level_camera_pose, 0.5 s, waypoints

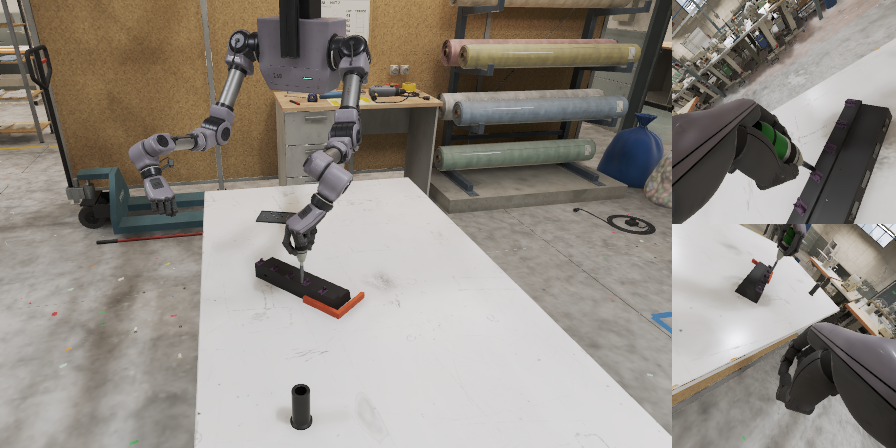R -543 689 1402, 1 100 0, 63 0 -78, 0, tips 15 42 108, 21 49 109, 5 44 70, -11 41 62, -27 38 56. L -87 658 1151, 3 100 3, 92 -4 38, 29, tips 15 -24 124, 22 -68 126, 5 -68 125, -12 -43 56, -28 -40 51. Base. Camera 831, 1 45 89, 100 -2 0
R364672600501600500563500422000t500500500i500500500m500500500r500500500l500500500 L478664538503600503592496538029t500500500i500500500m500500500r500500500l500500500 B500500500

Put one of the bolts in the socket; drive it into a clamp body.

Rt501501500i500499499 L478664538503600503592496538014t503469490i500517495m499516494
